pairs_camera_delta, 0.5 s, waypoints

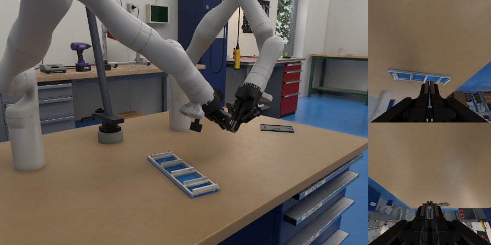R 129 5 994, 52 56 64, -67 -20 71, 14. L 172 9 1036, -46 87 -19, 67 20 -71, 2. Camera 408, 1 -96 -26

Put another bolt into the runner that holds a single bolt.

R: position x=+9 y=+7 z=+10 rotation rx=+0.0 ry=-0.1 rz=-0.2 | L: position x=+0 y=+0 z=+0 rotation rx=+0.0 ry=-0.1 rz=-0.1 grip=-1
